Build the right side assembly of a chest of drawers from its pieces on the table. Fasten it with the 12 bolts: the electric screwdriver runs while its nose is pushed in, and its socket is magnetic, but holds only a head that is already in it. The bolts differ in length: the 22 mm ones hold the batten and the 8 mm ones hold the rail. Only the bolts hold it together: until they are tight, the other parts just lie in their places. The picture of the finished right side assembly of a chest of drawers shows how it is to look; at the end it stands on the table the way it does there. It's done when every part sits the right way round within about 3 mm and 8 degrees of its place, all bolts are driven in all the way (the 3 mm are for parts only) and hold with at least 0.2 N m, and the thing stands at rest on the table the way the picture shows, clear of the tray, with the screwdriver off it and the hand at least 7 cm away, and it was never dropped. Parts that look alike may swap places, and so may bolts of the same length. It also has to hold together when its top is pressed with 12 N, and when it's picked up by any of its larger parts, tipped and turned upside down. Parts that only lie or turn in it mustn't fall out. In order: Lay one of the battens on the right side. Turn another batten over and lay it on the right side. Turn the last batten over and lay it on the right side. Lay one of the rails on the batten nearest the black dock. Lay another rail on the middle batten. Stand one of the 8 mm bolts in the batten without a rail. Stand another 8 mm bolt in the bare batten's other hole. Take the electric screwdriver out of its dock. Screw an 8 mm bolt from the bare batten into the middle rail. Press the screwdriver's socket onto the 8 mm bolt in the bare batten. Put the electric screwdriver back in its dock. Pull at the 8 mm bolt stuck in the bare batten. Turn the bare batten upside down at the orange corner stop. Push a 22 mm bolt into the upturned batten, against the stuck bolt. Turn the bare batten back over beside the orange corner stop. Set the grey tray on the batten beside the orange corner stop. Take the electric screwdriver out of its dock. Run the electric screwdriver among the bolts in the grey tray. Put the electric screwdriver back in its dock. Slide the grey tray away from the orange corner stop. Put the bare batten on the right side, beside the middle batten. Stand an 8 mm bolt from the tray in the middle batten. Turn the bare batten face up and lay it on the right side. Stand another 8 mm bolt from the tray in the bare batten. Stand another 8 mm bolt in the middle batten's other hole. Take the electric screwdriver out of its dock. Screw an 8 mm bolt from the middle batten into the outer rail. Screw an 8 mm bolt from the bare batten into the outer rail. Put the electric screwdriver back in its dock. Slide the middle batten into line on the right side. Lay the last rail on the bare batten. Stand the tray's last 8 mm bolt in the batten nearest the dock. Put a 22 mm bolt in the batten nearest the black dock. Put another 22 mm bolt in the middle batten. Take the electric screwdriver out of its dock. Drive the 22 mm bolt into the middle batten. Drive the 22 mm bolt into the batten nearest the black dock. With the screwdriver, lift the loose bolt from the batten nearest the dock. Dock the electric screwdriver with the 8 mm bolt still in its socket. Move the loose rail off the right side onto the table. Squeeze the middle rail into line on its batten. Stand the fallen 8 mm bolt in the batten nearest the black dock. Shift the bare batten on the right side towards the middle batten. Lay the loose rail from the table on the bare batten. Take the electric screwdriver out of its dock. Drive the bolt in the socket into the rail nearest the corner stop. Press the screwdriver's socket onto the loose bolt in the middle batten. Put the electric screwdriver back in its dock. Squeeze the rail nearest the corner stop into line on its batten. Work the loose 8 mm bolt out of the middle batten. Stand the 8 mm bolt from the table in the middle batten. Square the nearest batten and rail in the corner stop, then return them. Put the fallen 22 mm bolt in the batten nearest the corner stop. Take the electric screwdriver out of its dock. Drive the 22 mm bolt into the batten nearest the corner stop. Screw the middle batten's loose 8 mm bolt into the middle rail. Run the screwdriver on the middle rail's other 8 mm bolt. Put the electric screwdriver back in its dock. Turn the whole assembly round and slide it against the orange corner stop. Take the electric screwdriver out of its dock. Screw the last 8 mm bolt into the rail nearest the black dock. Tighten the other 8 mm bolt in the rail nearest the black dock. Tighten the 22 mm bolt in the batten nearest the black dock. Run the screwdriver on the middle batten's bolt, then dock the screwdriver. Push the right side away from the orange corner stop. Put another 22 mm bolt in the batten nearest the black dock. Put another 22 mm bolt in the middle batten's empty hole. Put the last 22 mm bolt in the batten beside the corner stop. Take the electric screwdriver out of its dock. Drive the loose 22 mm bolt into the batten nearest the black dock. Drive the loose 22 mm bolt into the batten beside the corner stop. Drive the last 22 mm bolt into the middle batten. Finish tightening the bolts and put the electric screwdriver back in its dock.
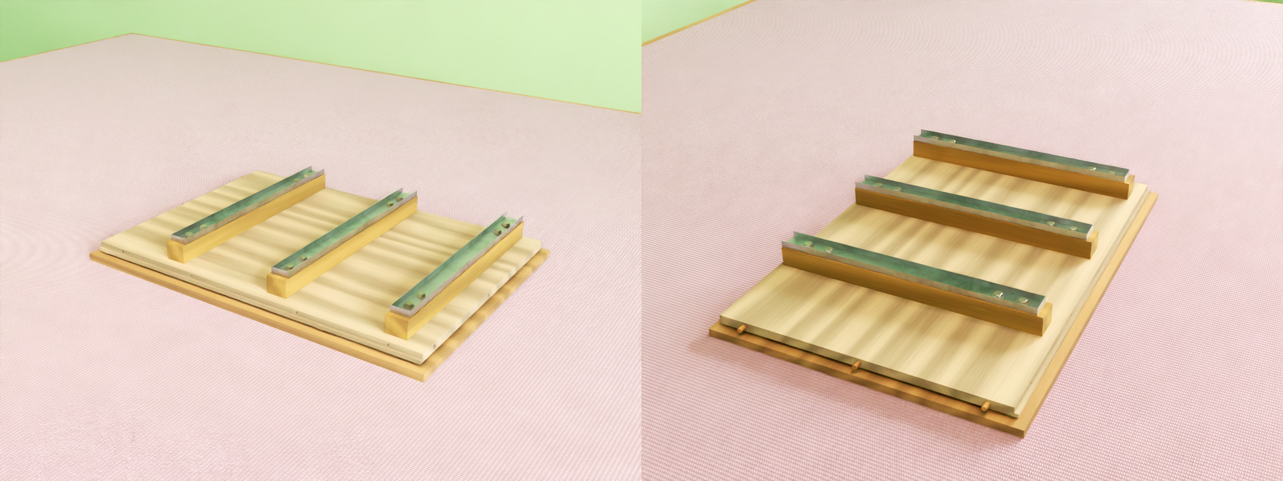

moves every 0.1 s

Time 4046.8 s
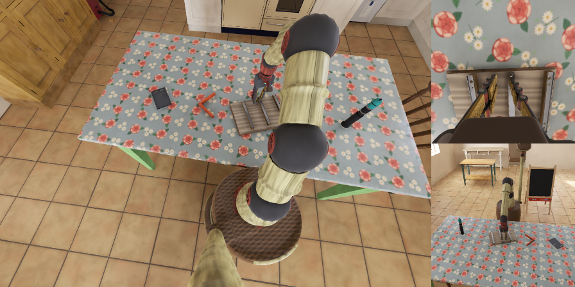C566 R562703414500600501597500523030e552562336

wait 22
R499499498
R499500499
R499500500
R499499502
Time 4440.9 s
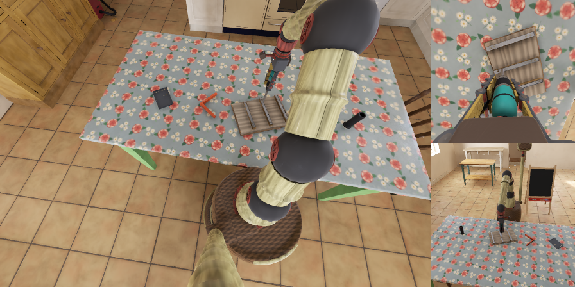C566 R571671410499600498496498400034e553548323

hold
hold
hold
hold
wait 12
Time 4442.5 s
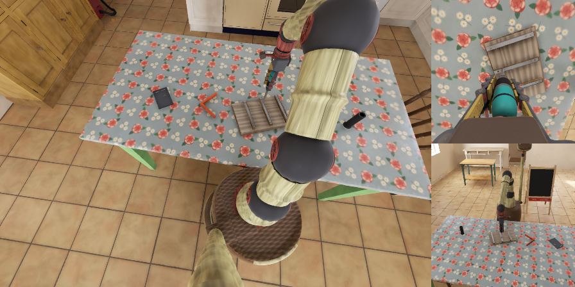C566 R571671410499600498496498400034e553548323

hold
hold
hold
hold
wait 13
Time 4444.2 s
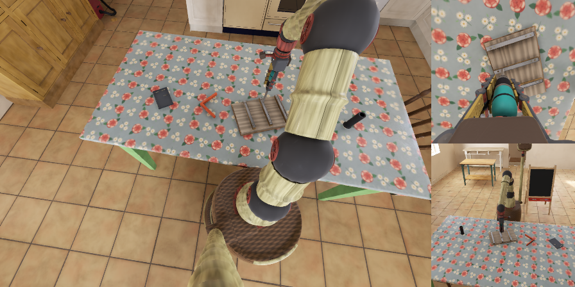C566 R571671410499600498496498400034e553548323

hold
hold
hold
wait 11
R499498499
